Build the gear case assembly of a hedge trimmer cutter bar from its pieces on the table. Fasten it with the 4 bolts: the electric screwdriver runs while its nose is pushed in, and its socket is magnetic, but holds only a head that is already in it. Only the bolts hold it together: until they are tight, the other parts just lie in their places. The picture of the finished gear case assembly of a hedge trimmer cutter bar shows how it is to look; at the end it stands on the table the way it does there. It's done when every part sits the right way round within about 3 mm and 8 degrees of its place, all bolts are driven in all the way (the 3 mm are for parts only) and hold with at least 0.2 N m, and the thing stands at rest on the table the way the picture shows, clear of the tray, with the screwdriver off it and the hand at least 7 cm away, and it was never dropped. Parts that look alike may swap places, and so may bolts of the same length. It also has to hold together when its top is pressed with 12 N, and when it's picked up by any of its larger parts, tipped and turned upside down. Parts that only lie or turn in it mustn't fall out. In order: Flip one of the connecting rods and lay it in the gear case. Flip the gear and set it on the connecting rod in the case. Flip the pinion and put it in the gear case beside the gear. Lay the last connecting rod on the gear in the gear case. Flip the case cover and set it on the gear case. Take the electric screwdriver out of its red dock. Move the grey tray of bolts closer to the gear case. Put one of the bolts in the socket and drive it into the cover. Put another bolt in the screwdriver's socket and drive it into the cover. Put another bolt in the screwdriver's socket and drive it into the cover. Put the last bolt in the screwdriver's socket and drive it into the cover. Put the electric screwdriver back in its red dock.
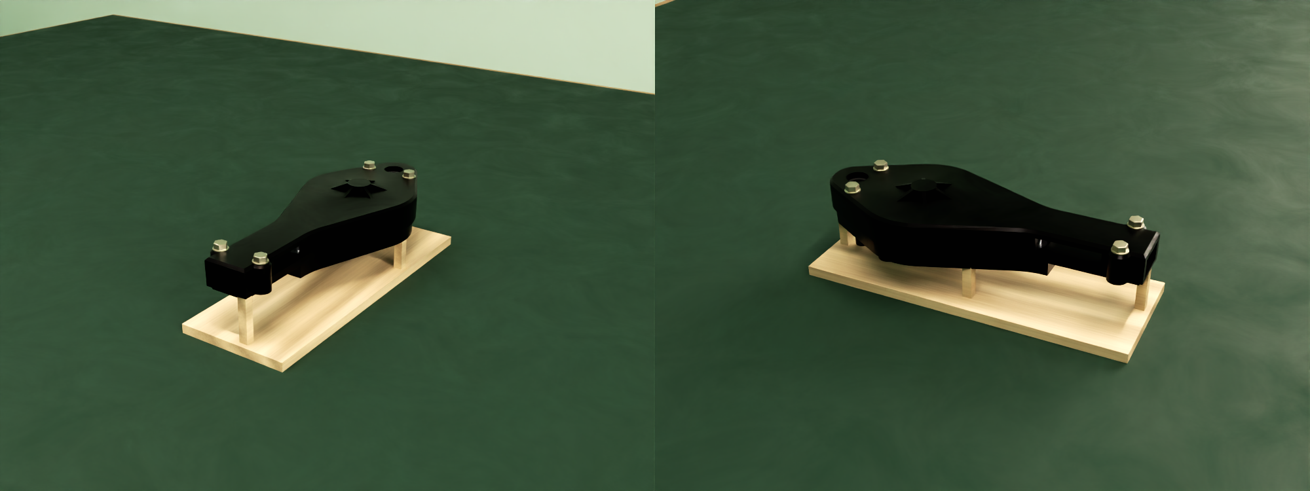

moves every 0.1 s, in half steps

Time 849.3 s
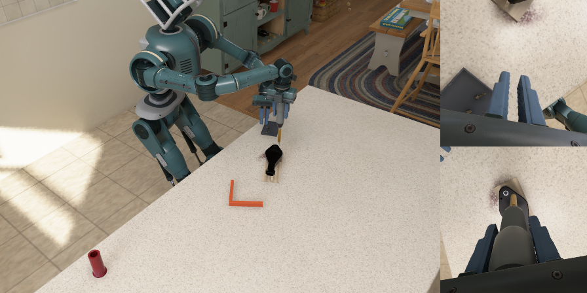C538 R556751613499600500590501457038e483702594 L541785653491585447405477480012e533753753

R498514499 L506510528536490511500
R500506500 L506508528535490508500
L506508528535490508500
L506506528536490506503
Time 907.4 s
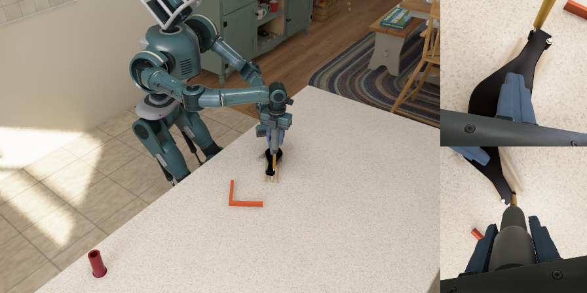C538 R547754575499600500588501452038e471704581 L547787599512570430401500483000e529748711

R500502500
R500504500
hold
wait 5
R500500500
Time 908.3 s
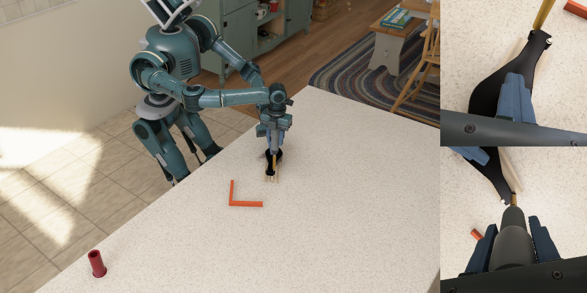C538 R547755575499600500588501452038e471704581 L547787599512570430401500483000e529748711

R500502500 L498502499
R500506500 L499506497
R499508502 L500508496502500501500
R499510502 L502508497
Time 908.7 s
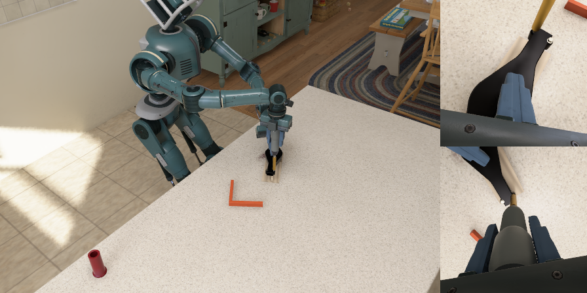C538 R547756575499600500588501452038e471705581 L547788598512570430401500483000e529748710

R500508500 L500506496
R500512500 L499506497
hold
R500512500
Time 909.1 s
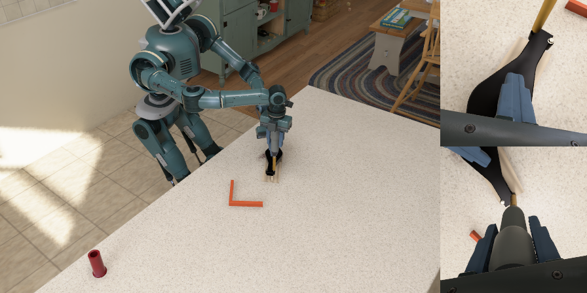C538 R547757575499600499588501452038e471705581 L547788598512570430401500483000e528748710

hold
hold
hold
R501510498
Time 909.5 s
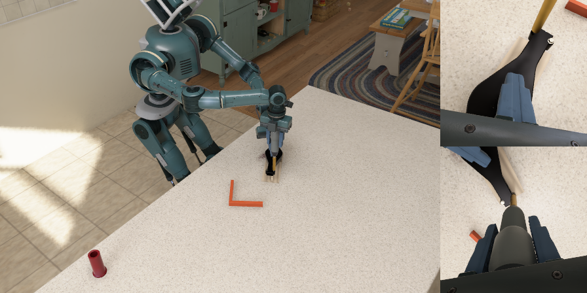C538 R547757575499600499588501452038e471705581 L547788598512570430401500483000e528748710

hold
hold
hold
R500510500
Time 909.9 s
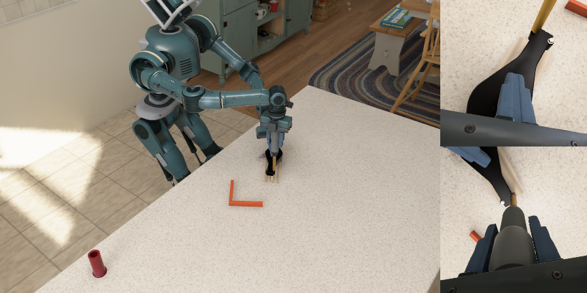C538 R547757575499600500588501452038e471705581 L547788598512570430401500483000e528748710

hold
hold
R501510498
hold
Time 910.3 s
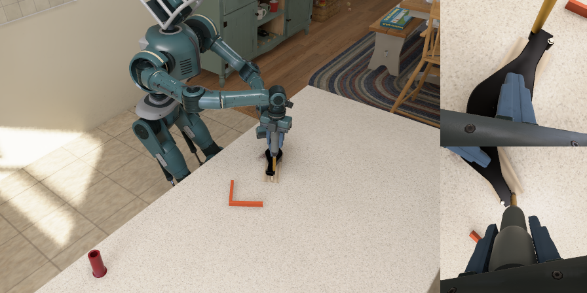C538 R547758575499600500588501452038e471706581 L547788598512570430401500483000e528748710

hold
R500510500
hold
hold
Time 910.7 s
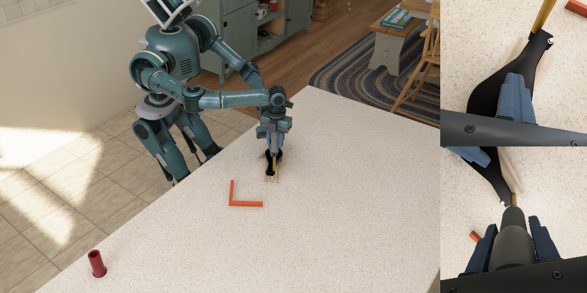C538 R547758575499600499588501452038e471706581 L547788598512570430401500483000e528748710

R501510498
hold
hold
R500510500
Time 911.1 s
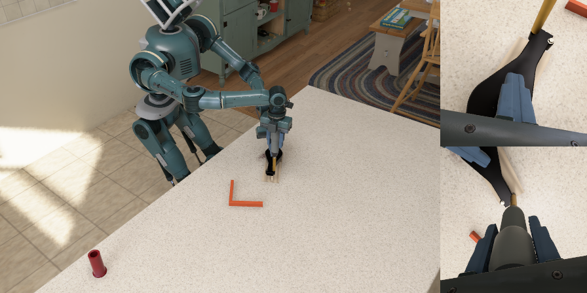C538 R547758575499600500588501452038e471706581 L547788598512570430401500483000e528748710

hold
R500510500
hold
hold
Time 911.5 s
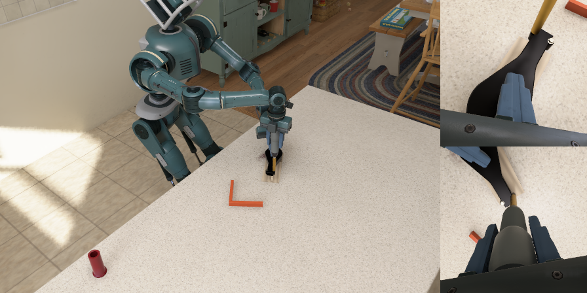C538 R547758575499600499588501452038e471706581 L547788598512570430401500483000e528748710

hold
R500510500
hold
hold
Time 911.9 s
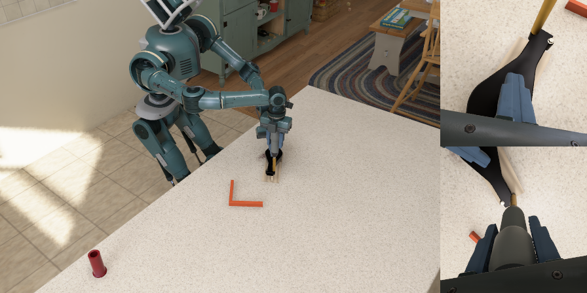C538 R547758575499600499588501452038e471706581 L547788598512570430401500483000e528748710

hold
R499510497
hold
hold
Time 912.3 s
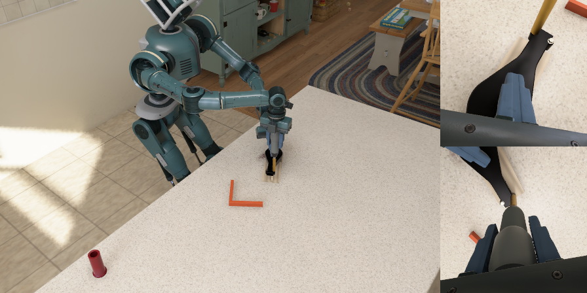C538 R547758575499600500588501452038e471706581 L547788598512570430401500483000e528748710

hold
hold
hold
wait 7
R500504500
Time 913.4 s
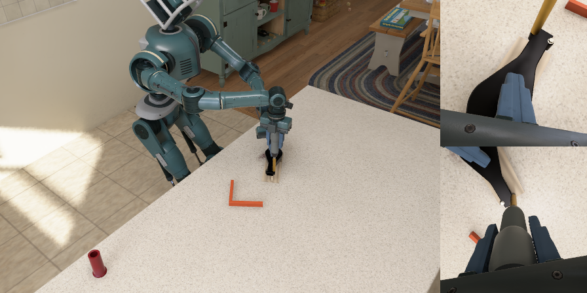C538 R547758575499600500588501452038e471706581 L547788598512570430401500483000e528748710

R500494500
R500480500
R500462500
R500450500
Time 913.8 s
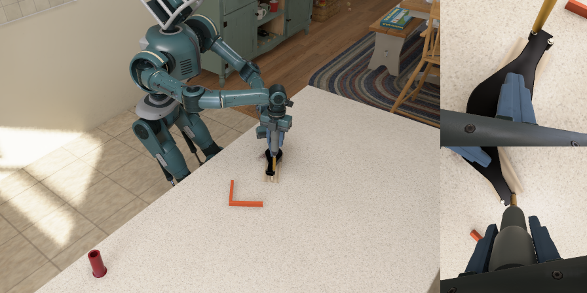C538 R547756575499600500588501452038e471704581 L547788598512570430401500483000e528748710

R500462500
R501480498
hold
hold
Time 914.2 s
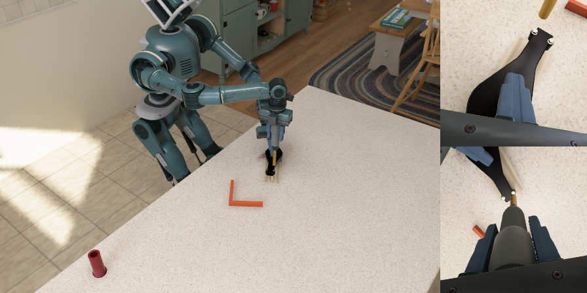C538 R547750575499600500588501452038e471702582 L547788598512570430401500483000e528748710

R500498500
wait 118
L499502502
L499492509
L497476517501498503500
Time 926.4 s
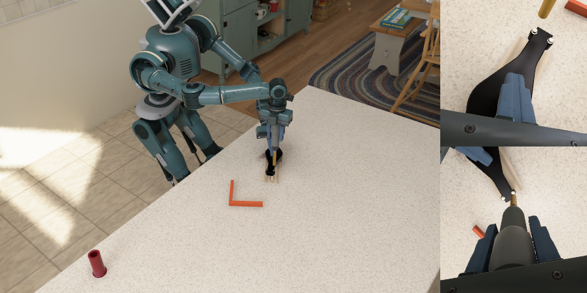C538 R547750574499600500588501452038e471702582 L547788598512570430401500483000e529748710

L498456525
L497450531500494507500
L496462536503486518500
L495480537505478527500
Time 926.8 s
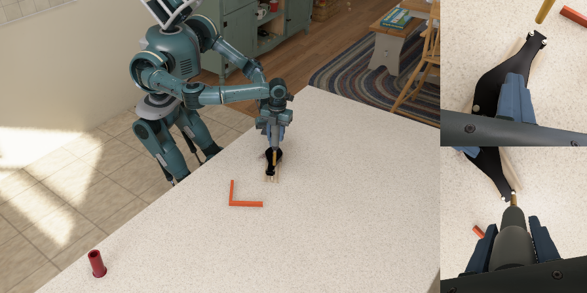C538 R547750575499600500588501452038e471702582 L547779605511572431403493478000e532747716

L498494537505474529500
L498504534505474529500
L497506531505476529500
L498508529505476529500
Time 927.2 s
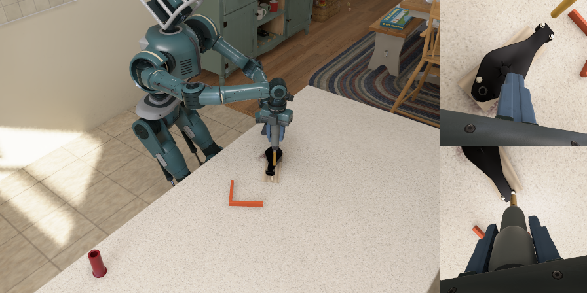C538 R547750575499600500588501452038e471702582 L546779612507576435412475460000e533749720

L498508529504476528500
L497508531504474528514
L497506531505474529507
L498506529506474528500
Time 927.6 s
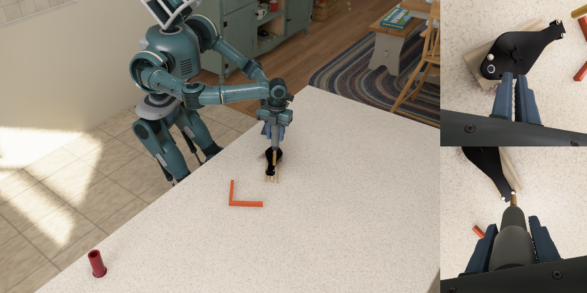C538 R547750575499600500588501452038e471702582 L545780618503579439428459444004e532751724

L499506528506474528500
L498508529506474528500
L499508532507474526500
L500508531507474526500
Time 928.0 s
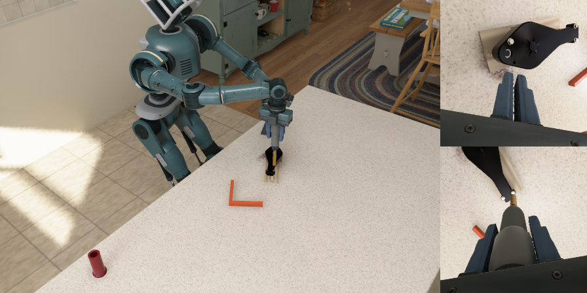C538 R547750575499600500588501452038e471702582 L545782624498582443449450430004e532753727

L501506529507472526500
L498506529509472527500
L498506529510472525500
L500506531510472525504
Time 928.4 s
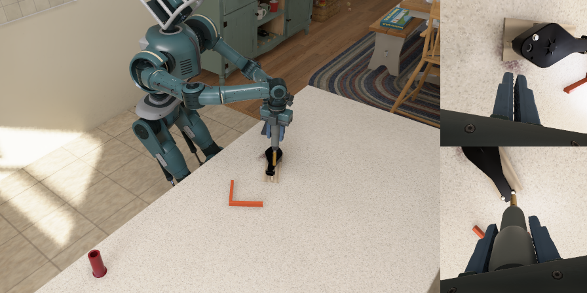C538 R547750575499600500588501452038e471702582 L545783630493585447474447419004e531755730

L500506531508472524500
L499506532509472523500
L499506532511472524500
L500506531511472524500
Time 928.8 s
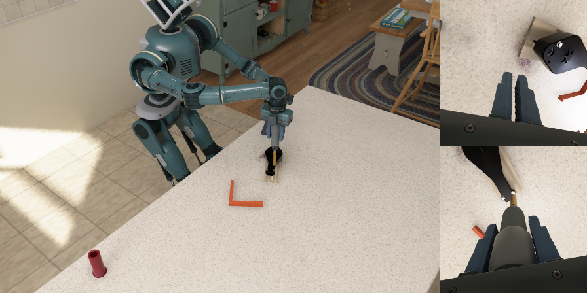C538 R547750575499600500588501452038e471702582 L545784636489587451500451413006e531756733

L500506531511472524500
L497506531512472522503
L499506532512472522500
L499506532512470522500
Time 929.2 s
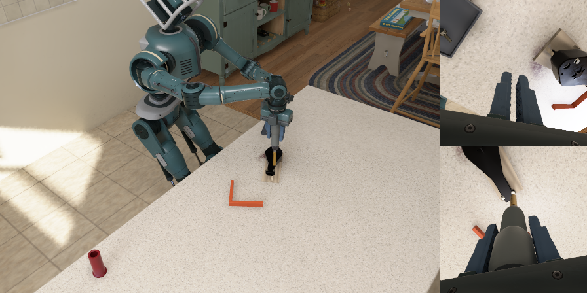C538 R547750575499600500588501452038e471702582 L545785642485588455523459412008e530758736

L500506531513470520500
L498506529513472520500
L498506529513472520500
L499508532513470520500
